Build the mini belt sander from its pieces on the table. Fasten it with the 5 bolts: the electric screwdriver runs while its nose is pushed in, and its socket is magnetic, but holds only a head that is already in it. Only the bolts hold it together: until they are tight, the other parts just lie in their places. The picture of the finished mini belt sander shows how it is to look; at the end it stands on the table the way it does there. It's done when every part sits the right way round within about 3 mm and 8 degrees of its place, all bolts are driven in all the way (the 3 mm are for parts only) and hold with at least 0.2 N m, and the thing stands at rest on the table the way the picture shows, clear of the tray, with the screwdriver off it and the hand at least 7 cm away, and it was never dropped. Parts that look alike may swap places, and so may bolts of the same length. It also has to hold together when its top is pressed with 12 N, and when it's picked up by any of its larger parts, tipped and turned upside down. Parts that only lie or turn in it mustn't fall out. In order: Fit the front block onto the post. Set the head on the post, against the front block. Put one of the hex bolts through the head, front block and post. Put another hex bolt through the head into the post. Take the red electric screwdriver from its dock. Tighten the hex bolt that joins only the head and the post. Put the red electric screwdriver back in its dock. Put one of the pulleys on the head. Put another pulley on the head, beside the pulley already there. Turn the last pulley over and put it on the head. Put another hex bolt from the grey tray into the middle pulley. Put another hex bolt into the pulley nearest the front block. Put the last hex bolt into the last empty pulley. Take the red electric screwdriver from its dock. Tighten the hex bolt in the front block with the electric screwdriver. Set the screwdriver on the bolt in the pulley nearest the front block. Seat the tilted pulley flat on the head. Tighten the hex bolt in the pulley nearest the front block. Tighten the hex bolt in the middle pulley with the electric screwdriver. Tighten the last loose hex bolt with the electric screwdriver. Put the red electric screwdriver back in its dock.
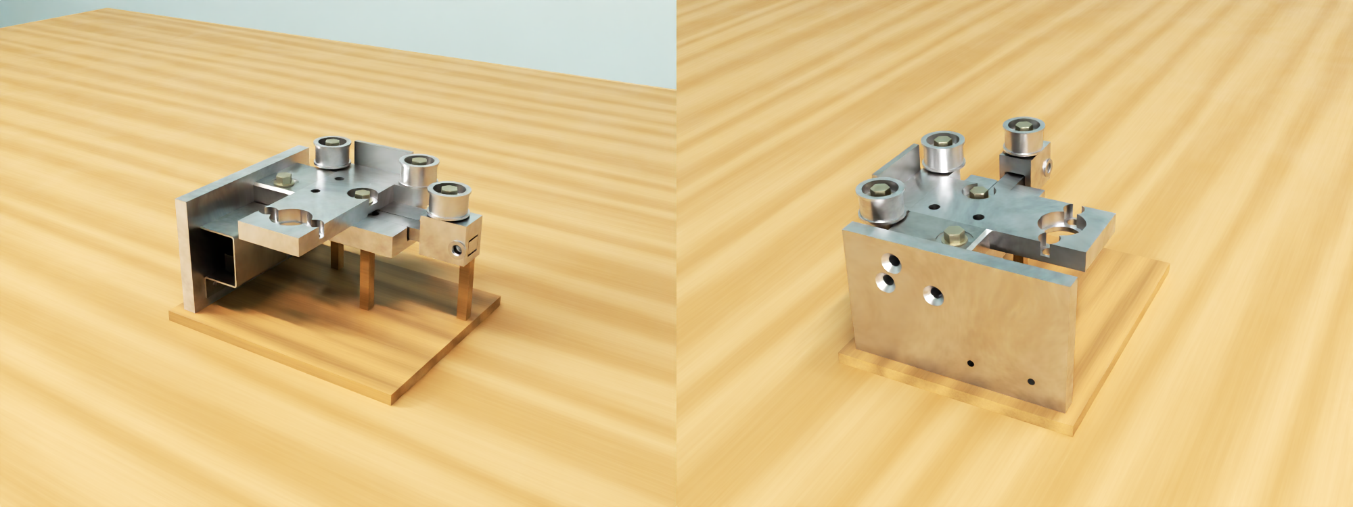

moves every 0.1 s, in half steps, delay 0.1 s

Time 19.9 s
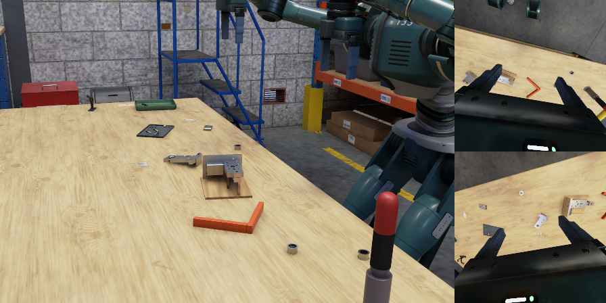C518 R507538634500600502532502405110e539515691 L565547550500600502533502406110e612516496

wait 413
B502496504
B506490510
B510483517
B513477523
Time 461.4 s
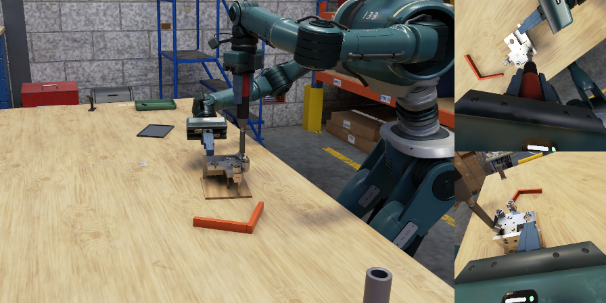C518 R492603574514536408401501485000e543574671 L512570573498600500562501579031e546527507

L496508495
L496508498
L497508502
hold
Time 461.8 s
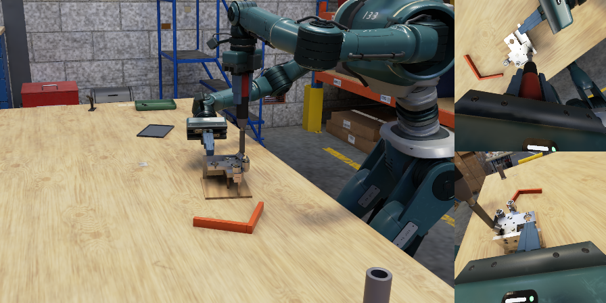C518 R492603574514536408401500485000e543574671 L512570573499600500562501579031e546527507

L500506500
L502506499
L502502499
hold
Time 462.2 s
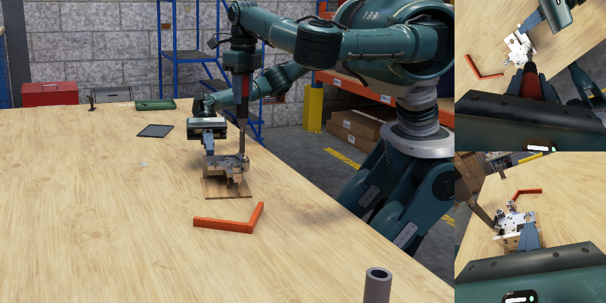C518 R492603574514536408401501485000e543574671 L512569573499600499562501579031e545526508

hold
L499504498
hold
hold
hold
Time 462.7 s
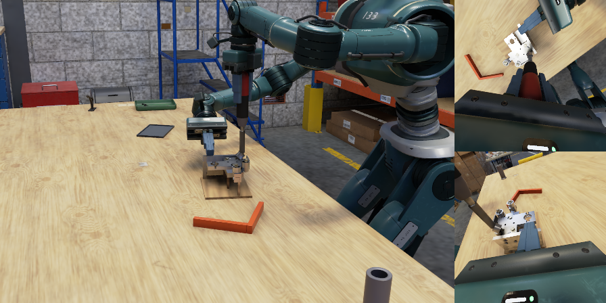C518 R492603574514536408401501485000e543574671 L512569573499600499562501579031e545526508

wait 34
L499508498
L497510500
L498510501
hold
L501508502
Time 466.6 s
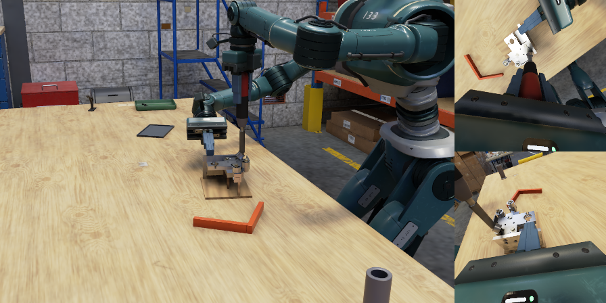C518 R492603574514536408401501485000e543574671 L512570573499600499562501579031e545526508

L503508500
L504508499
L503508498
L502506496
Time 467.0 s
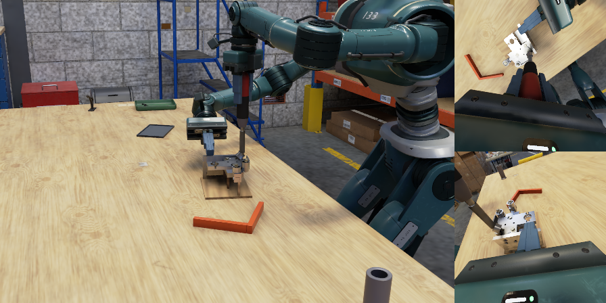C518 R492603574514536408401501485000e543574671 L512570573498600499562502579031e545526508

L499506496
L496508495
L495508496
L496508498
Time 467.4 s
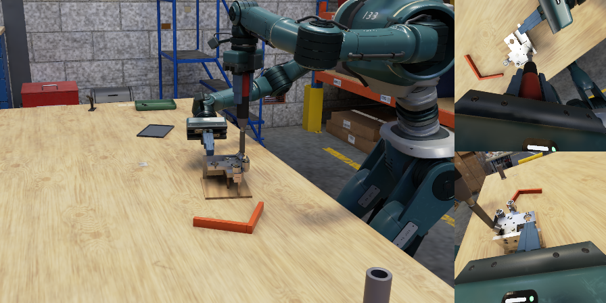C518 R492603574514536408401500485000e543574671 L512570573499600500562501579031e545527507

L497506502
L498508501
L502508499
L502504499
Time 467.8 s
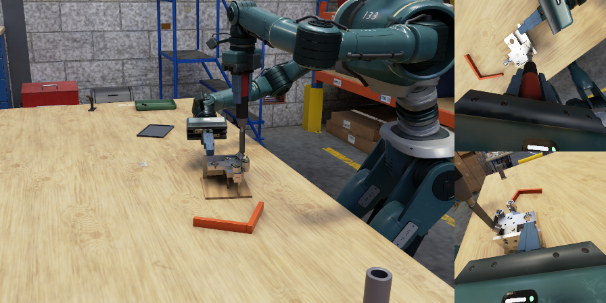C518 R492603574514536408401501485000e543574671 L512570573499600499562501579031e545527508

L502500499
hold
hold
hold
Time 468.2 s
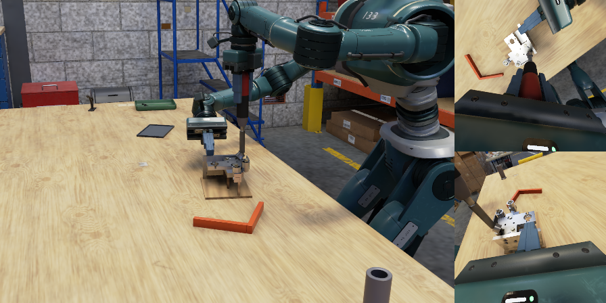C518 R492603574514536408401501485000e543574671 L512569573499600499562501579031e545526508

hold
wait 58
L500508500
L498510501
L498510501
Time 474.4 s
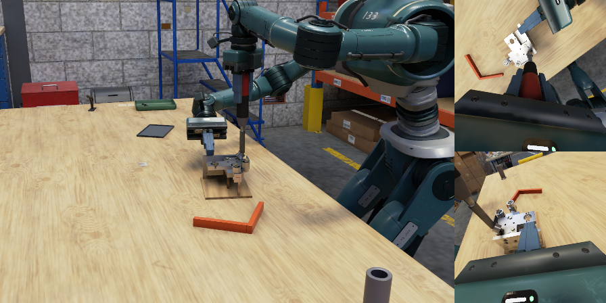C518 R492603574514536408401501485000e543574671 L512569573499600499562501579031e545526507

L500508503
L503508500
L504508499
L505508496
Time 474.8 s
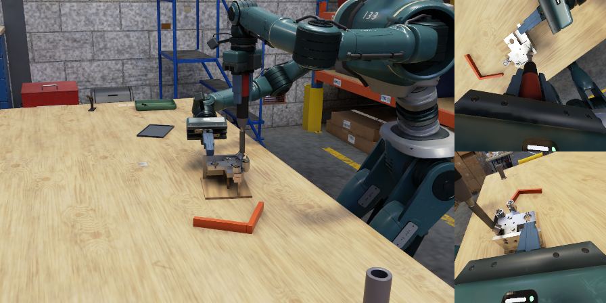C518 R492603574514536408401501485000e543574671 L512570573499600498562502579031e545527508

L502508496
L500508493
L498508494
L496508495
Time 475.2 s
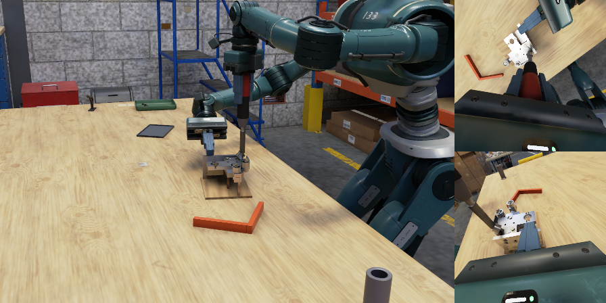C518 R492603574514536408401501485000e543574671 L512570573498600500562501579031e546527507

L494508499
L496508501
hold
L500508500
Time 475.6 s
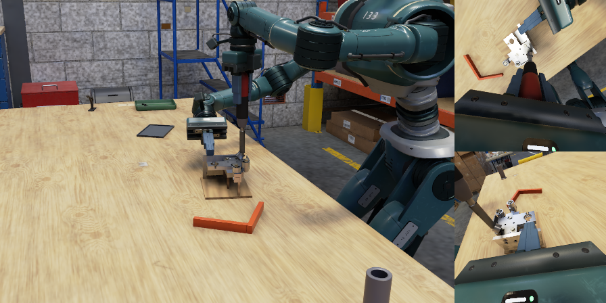C518 R492603574514536408401500485000e543574671 L512570573500600499562501579031e545527508

L502508499
L502504499
L500502497
hold
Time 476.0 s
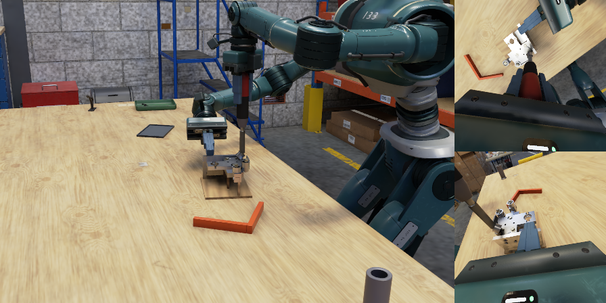C518 R492603574514536408401501485000e543574671 L512569573499600499562501579031e545527507

hold
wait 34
L500504497
hold
hold
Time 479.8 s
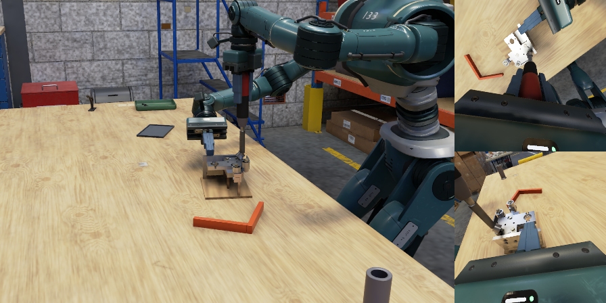C518 R492603574514536408401501485000e543574671 L512569573499600499562501579031e545527507

L503504498
hold
L502504496
hold
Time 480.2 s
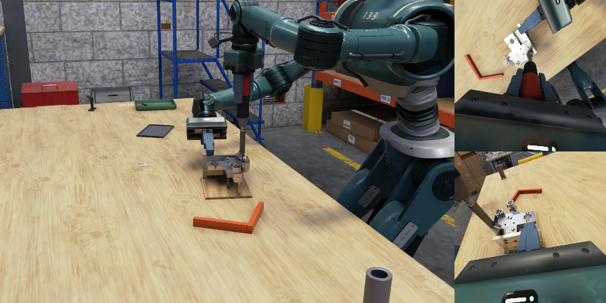C518 R492603574514536408401501485000e543574671 L512569573498600500562501579031e546526507

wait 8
L500504497
hold
hold
hold
L499504496
hold
hold
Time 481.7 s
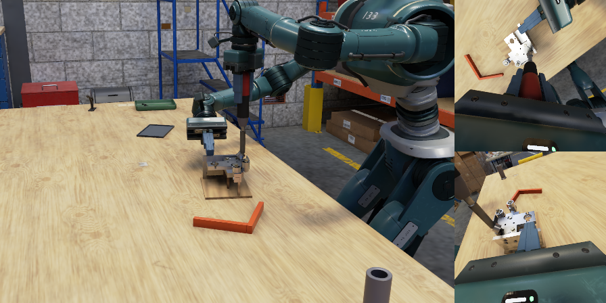C518 R492603574514536408401501485000e543574671 L512569573499600500562501579031e546527507

hold
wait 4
Le498518504
Re500500500
Le498510504
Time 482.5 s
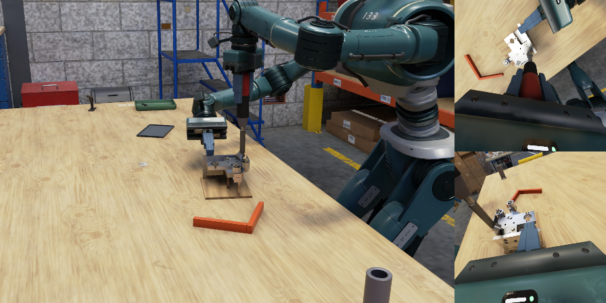C518 R492603574514536408401500485000e543575672 L512569573499600500562501579031e546528507

hold
hold
L500502500
hold
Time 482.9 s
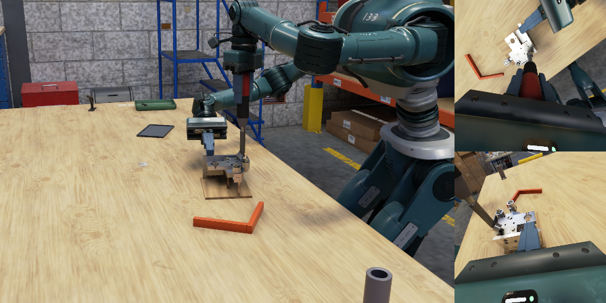C518 R492603574514536408401501485000e543574671 L512569572499600499562502579031e545529507

L501502502
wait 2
L501504502
L504502502
hold
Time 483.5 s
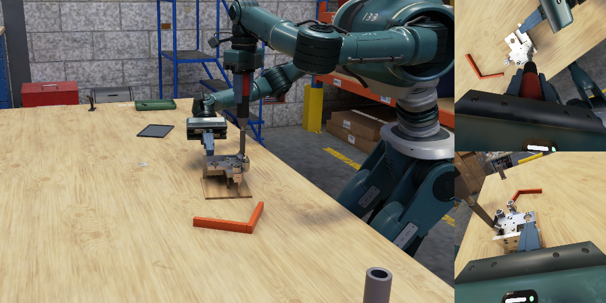C518 R492603574514536408401501485000e543574671 L512569573498600499561502579031e545529507

hold
hold
hold
hold
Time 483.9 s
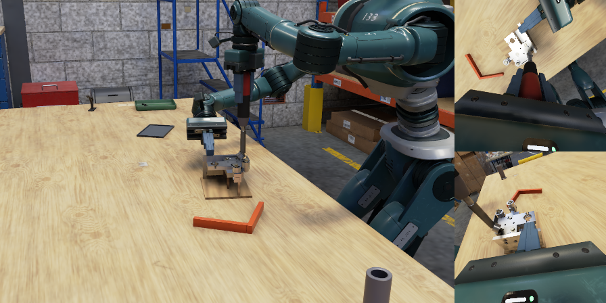C518 R492603574514536408401501485000e543574671 L513569573498600499562502579031e545529507

hold
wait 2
L498502501
hold
L500504503
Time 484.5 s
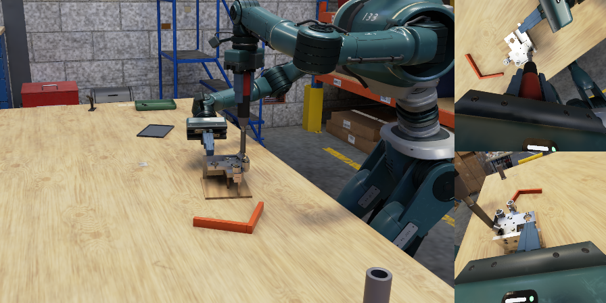C518 R492603574514536408401501485000e543574671 L512569573498600499562502579031e545529508

L500502503
hold
hold
L500502503
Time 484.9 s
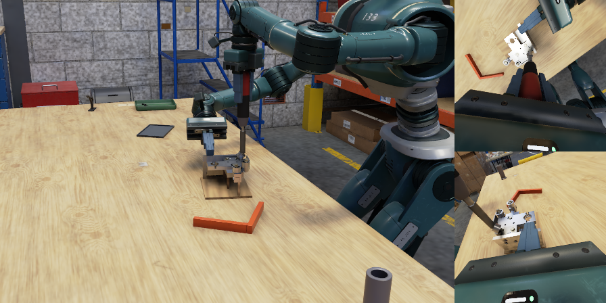C518 R492603574514536408401501485000e543574671 L512569573498600498562502579031e545528508

hold
hold
hold
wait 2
Le500514500
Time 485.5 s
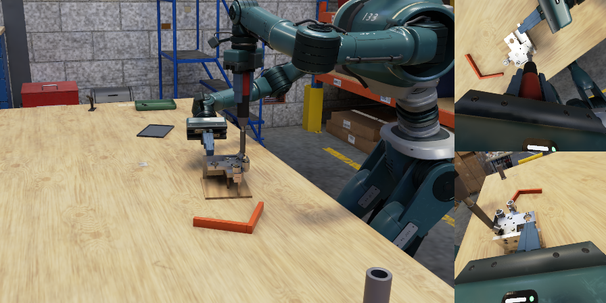C518 R492603574514536408401501485000e543574671 L512569573499600498562502579031e545528508

Re502496499
hold
L499506498
L498510497
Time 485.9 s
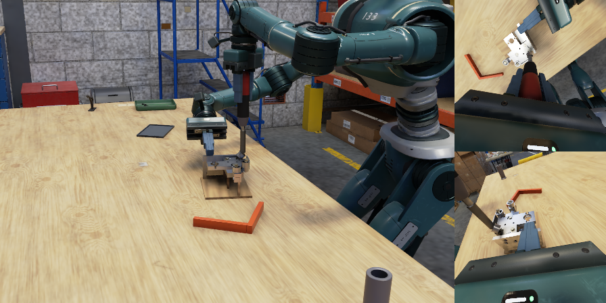C518 R492603574514536408401501485000e543574671 L512569573499600499562502579031e545529508

L498512497
L498512497
L498512497
hold
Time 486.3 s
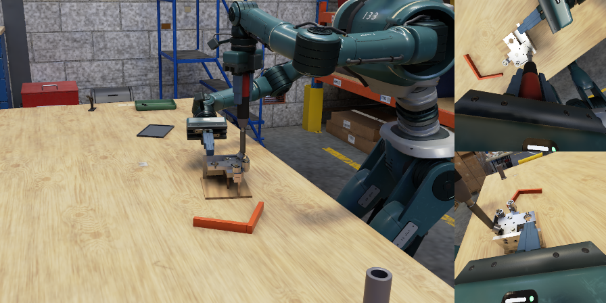C518 R492603574514536408401501485000e543574671 L512570573499600499562501579031e545530508

L498512497
hold
L498514497
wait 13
Le500522503
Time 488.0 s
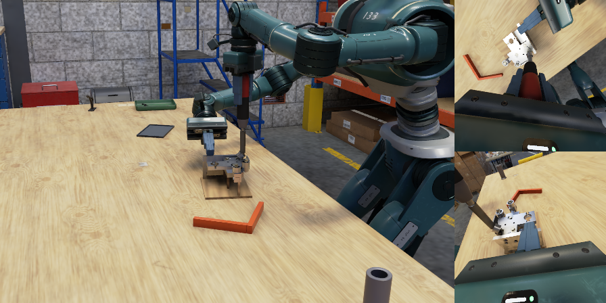C518 R492603574514536408401500485000e543574671 L512570573499600500562501579031e545530508

hold
hold
hold
L498504497e502494499
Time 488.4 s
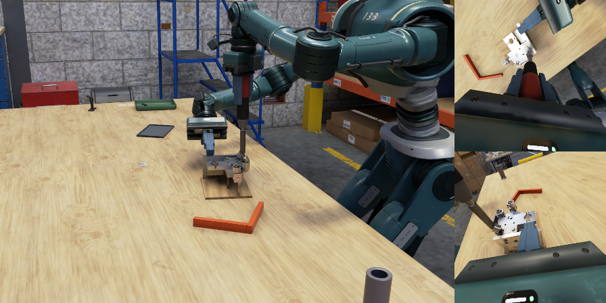C518 R492603574514536408401501485000e543574671 L512570573499600500562501579031e545532508

Re502498499 L498488497e500474497
L498486497
L499496498
L498502501e500494500
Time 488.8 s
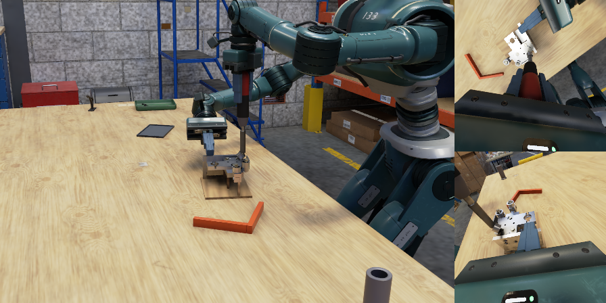C518 R492603574514536408401501485000e543574671 L512568573499600499562501579031e545529508

L498510501
L499510498
hold
L499504498
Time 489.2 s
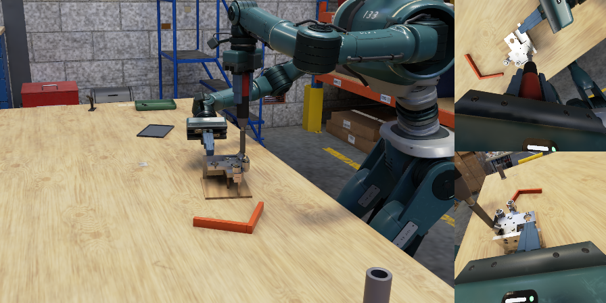C518 R492603574514536408401500485000e543573671 L512569573499600499562501579031e545529508

L498502501
L498502501
hold
hold
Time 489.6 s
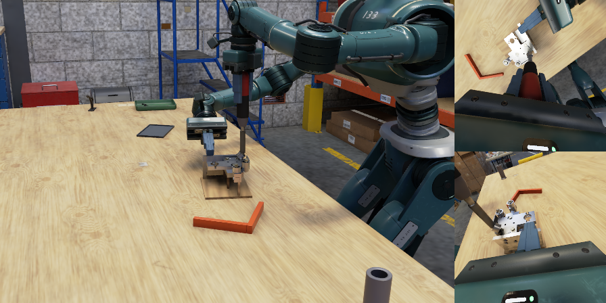C518 R492603574514536408401500485000e543574671 L512569573499600499562501579031e545528508

hold
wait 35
L499506498
L498508497
L498510497
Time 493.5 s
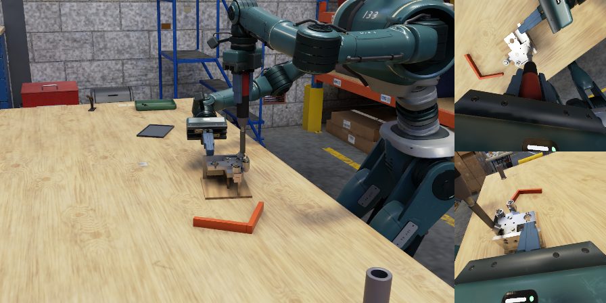C518 R492603574514536408401500485000e543574671 L512569573499600499562501579031e545528508

L494508499
L496508501
L498508504
L501506502
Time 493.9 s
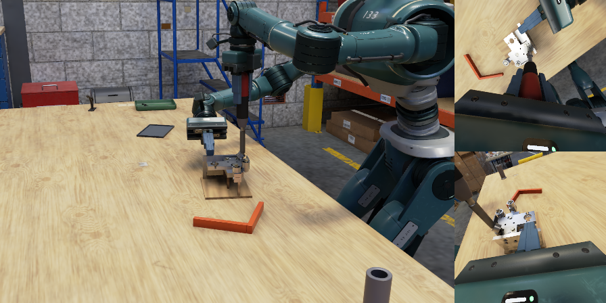C518 R492603574514536408401500485000e543574671 L512570573500600499562501579031e545529508

L503506500
hold
L503506498
L502506496
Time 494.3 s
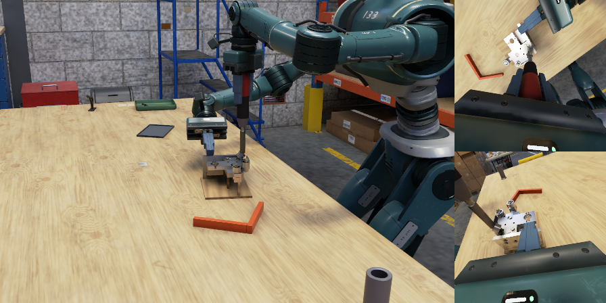C518 R492603574514536408401500485000e543574671 L512569573499600499562502579031e545529508

L501506494
L496508495
L495508496
L496506498
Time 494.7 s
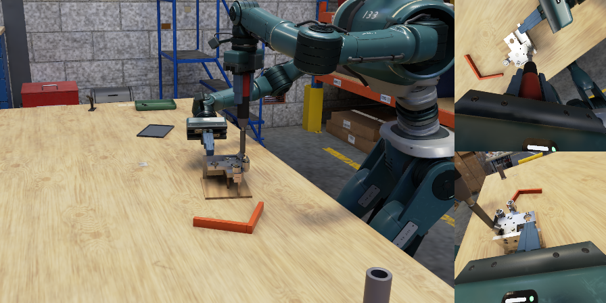C518 R492603574514536408401500485000e543574671 L512570573499600500562501579031e545529507

L498504501
hold
L500502500
L500500500
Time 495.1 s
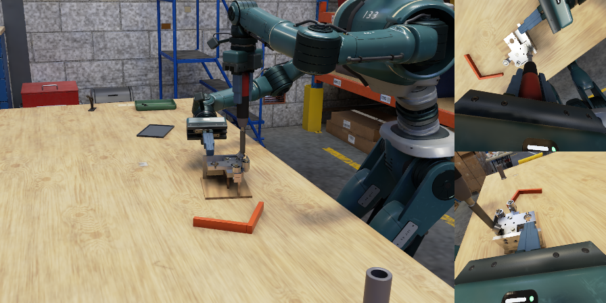C518 R492603574514536408401500485000e543574671 L512569573499600499562501579031e545529508

hold
hold
hold
hold
hold
hold
hold
hold
hold
hold
hold
hold
hold
hold
hold
hold
hold
hold
hold
L499504498
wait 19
L498508501
L498510501
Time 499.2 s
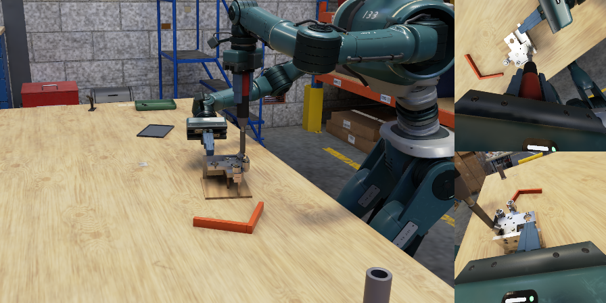C518 R492603574514536408401500485000e543574671 L512569573499600499562501579031e545529508

hold
L501506502
L502506499
L502506496
